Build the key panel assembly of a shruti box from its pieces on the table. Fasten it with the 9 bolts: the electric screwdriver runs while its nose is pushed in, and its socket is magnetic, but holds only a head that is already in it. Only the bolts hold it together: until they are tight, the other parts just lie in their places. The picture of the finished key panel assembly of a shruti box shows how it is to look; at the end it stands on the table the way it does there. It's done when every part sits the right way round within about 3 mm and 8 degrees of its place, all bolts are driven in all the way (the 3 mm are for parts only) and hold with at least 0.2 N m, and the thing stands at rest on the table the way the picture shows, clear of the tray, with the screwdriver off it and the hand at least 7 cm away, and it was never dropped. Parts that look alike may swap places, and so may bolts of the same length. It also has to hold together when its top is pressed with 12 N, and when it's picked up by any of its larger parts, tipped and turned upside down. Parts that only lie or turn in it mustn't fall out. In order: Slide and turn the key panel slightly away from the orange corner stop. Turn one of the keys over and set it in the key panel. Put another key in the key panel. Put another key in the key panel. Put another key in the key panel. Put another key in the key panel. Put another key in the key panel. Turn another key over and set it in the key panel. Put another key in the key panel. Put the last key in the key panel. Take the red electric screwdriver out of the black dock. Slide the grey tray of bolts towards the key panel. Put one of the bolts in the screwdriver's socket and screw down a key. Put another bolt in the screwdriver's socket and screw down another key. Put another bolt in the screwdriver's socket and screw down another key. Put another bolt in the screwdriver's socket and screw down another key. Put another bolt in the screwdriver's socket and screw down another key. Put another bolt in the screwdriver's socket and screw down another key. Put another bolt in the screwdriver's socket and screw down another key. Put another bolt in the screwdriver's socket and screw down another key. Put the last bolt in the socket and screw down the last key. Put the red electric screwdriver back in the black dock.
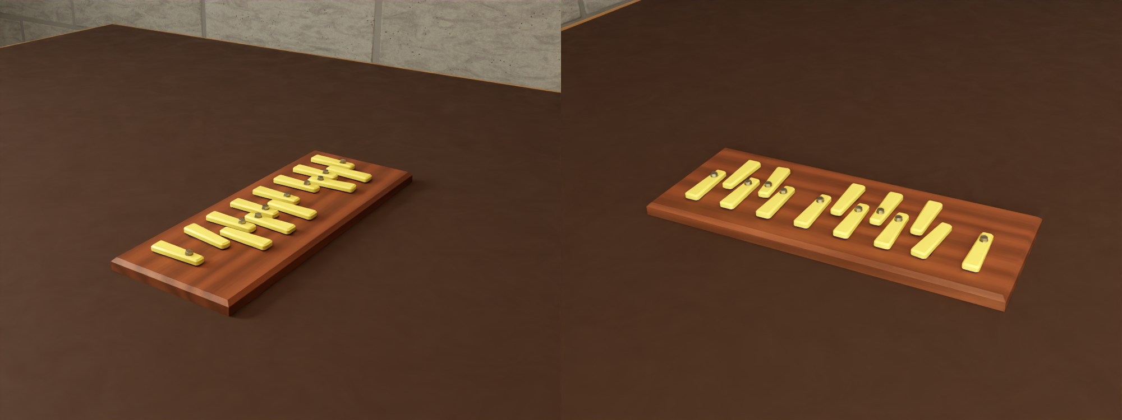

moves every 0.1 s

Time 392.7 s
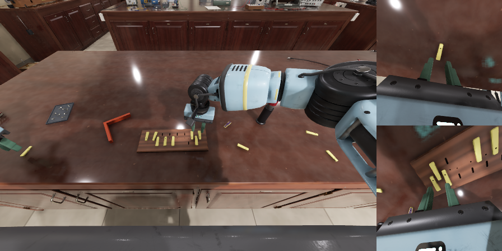C550 R511613335500600500402500519030e574536296 L325613310500600500600500496030e361544244 E500550

R534498488499534500500
R535500488499535500500
R535501489500536500500e532490491
R534501489500536500500 Le500500499
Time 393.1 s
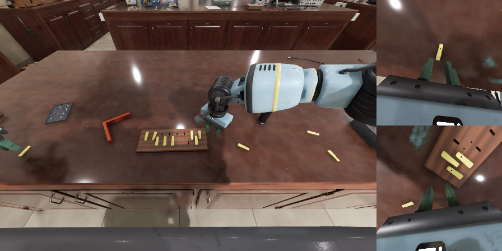C550 R528611328500600500429500571030e589530292 L325611309500600500600500496030e361543243 E500550

R535500488500536500500e531493487 L500500499
R534497489500536500500 Le501496501
R536505487499536500500
R535502488499536500500e529496484
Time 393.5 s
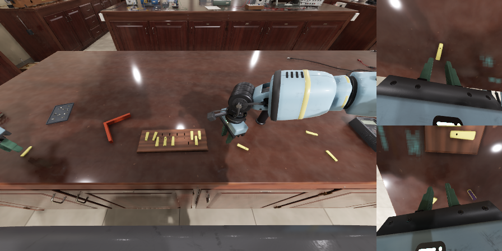C550 R543614324500600500476500597030e602531287 L325614310500600500600500496030e361545244 E500550

R534497489500536500500 Le499499499
R535500488500536500500e527495482
R536503487499535500500
R534497492501535500500
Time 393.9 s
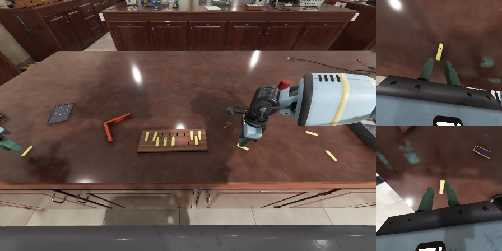C550 R558613319499600500529500596030e615529279 L325614310500600500600500496030e361544244 E500550

R535502490499536499500
R534499493500536500500
R535500495500536500500e520499479
R535500496500535500500
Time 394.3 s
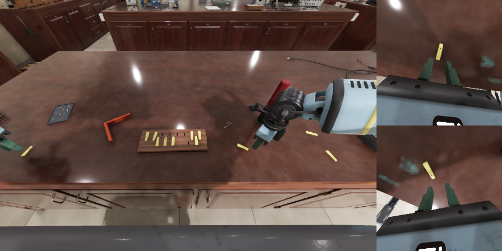C550 R573613317500600500574500567030e625529269 L325614310500600500600500496030e361544244 E500550

R534500498500535500500
R534501499499536500500
R535500500499536500500e516510480
R535500500500535499500
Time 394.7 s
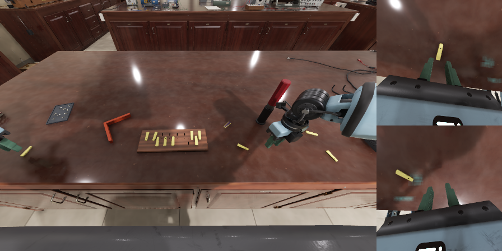C550 R586613316499600500597501526030e632531260 L325614310500600500600500496030e361544244 E500550

R535501500500535499500
R534500500500536500500
R535501499500536500500
R535501499500535500500
